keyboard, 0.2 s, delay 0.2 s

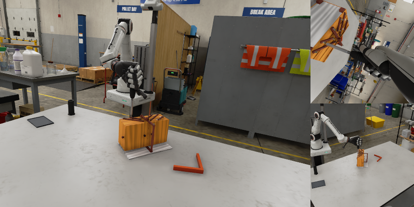R -92 187 782, 9 32 -94, 100 -1 10, 0, tips 92 136 113, 31 50 89, 8 51 79, -17 52 71, -42 62 70. Base. Camera 503, 3 30 95, 100 -10 0

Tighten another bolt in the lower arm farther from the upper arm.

> d7 r1 w2 q6
